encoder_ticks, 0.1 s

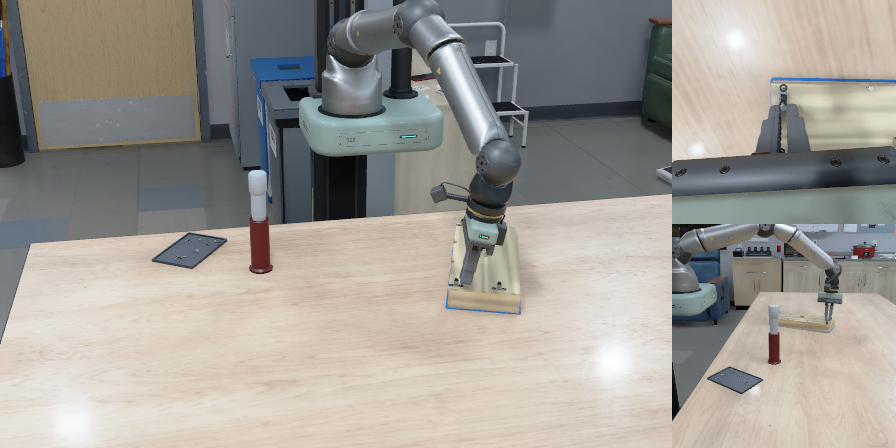R joints -9 68 3 59 -13 59 122, 691 79 63, -7 -17 -98, -97 25 2, 6. Torso joints 571. Base. Camera 2040 -420 771, -90 17 -39, 19 98 0
1948,2821,2077,2721,1898,2722,3434,6,571,0,0,2048

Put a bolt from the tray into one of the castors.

1948,2826,2076,2718,1898,2720,3435,0,571,0,0,2048
